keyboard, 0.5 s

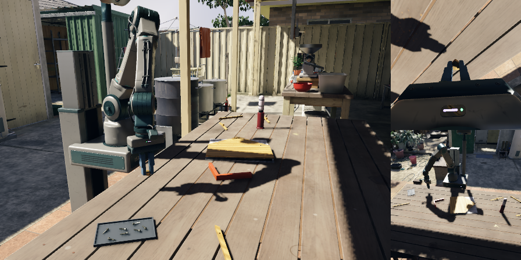R -162 384 937, 0 100 -1, -86 0 -51, 16. Base. Camera 451, 0 25 97, 100 1 0

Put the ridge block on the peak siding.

> r12 x15
